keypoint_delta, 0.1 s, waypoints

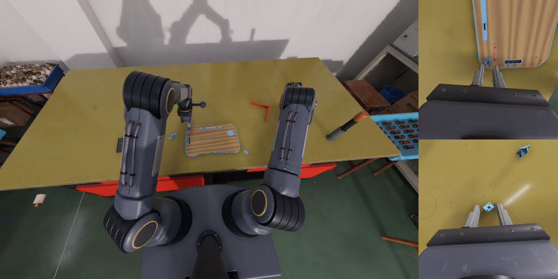R 490 693 541, 29 94 -18, -52 0 -86, 39. L -116 643 488, 0 100 0, -4 0 -100, 19. Base. Camera 717, 0 86 51, 100 0 0

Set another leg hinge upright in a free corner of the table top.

R502508498491501485508501515 L500500499500500501501500501 B500500500
